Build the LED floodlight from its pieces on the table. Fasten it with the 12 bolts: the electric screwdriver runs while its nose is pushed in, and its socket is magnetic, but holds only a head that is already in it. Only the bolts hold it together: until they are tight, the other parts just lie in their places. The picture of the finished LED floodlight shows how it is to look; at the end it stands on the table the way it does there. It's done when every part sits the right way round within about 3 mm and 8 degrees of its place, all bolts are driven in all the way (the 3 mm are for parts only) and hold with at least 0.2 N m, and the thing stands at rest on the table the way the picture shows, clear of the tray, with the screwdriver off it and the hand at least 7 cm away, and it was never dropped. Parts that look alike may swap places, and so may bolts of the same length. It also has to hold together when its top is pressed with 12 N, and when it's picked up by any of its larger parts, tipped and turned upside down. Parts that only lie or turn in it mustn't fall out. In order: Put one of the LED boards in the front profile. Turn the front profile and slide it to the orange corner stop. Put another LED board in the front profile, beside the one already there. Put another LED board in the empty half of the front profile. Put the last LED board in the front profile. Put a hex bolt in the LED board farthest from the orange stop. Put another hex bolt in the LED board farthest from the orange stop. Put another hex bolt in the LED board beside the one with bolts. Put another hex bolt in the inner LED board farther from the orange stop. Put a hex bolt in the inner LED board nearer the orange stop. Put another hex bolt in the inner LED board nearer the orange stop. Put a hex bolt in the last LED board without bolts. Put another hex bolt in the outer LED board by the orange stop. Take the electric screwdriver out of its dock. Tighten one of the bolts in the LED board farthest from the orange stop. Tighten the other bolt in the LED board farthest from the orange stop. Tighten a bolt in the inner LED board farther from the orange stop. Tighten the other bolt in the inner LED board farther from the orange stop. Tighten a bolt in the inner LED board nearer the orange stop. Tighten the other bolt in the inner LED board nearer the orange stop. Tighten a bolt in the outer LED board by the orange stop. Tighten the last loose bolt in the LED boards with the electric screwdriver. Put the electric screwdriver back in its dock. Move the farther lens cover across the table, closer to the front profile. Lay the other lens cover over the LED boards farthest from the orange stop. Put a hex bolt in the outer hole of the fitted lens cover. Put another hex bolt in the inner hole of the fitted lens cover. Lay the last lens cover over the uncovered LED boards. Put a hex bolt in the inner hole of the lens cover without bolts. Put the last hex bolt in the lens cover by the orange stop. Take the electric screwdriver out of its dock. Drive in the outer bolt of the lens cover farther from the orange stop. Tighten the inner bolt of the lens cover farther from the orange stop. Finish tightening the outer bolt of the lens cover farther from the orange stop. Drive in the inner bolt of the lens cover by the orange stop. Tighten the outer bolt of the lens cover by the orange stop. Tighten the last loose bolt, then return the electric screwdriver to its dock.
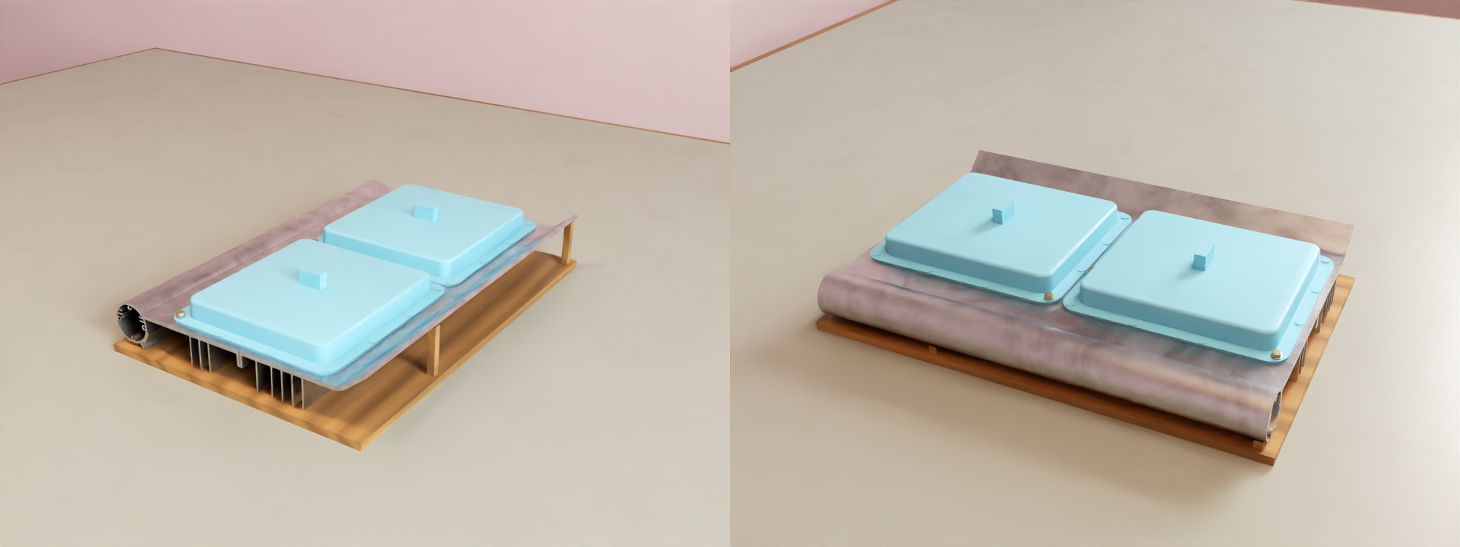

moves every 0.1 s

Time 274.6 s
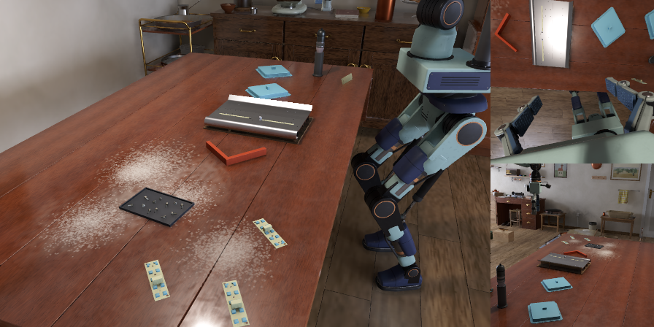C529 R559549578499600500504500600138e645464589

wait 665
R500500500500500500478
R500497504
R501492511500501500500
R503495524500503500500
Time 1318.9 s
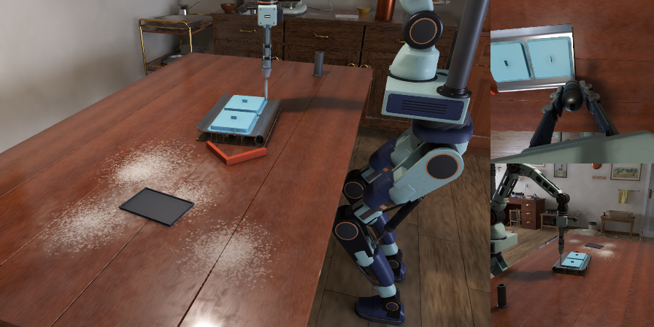C529 R519594595501600500507500600036e589480568

hold
hold
R500504500
hold
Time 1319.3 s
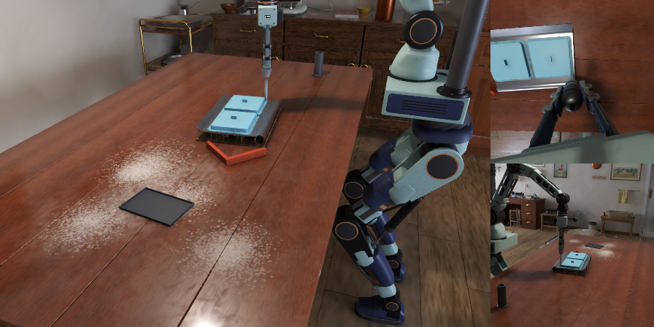C529 R519594595501600500506500600036e589480568

hold
R500505500
hold
R500504500
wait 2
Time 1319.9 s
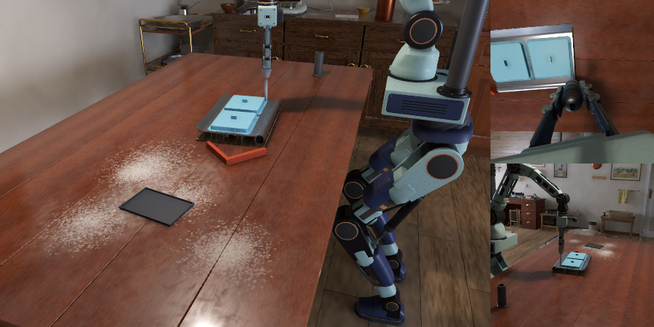C529 R519594595501600500507500600036e588480568

hold
hold
hold
hold
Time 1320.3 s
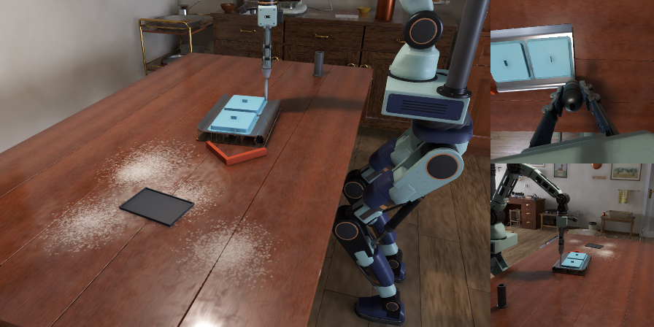C529 R519594595501600500507500600036e588480568

hold
Re501500504
hold
hold
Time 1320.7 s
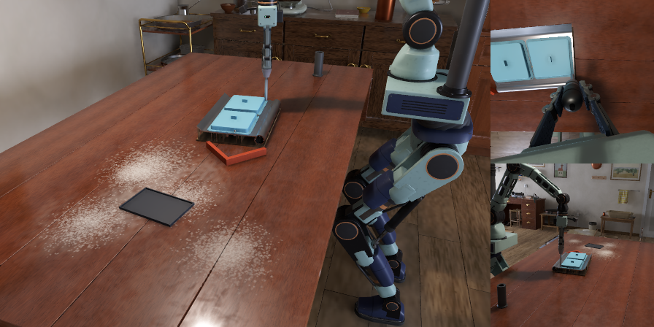C529 R519594595501600500507500600036e589480569

hold
hold
hold
hold
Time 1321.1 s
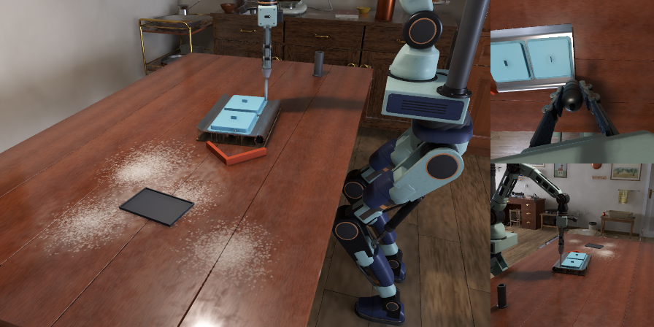C529 R519594595501600500507500600036e589480569

hold
hold
hold
hold
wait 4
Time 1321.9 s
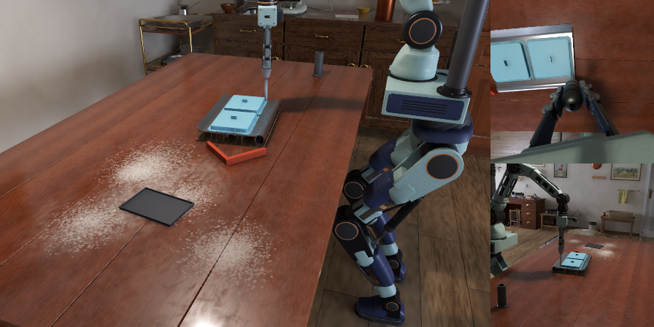C529 R519594595501600500507500600036e589480569

hold
hold
hold
hold
hold
